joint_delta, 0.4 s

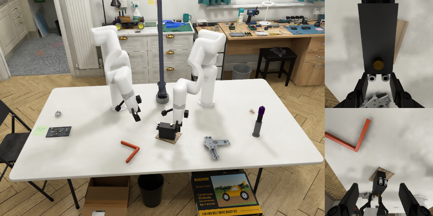R joints 25 -14 -10 139 18 51 95, 432 -173 955, 0 29 -96, -100 0 0, 80. L joints 23 10 11 127 -3 44 107, 453 74 868, 0 0 -100, -95 31 0, 47. Camera 1769 -90 1938, -82 4 -58, 6 100 -2

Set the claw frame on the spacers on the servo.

R500500500500500500500499 L494473498492509534486500
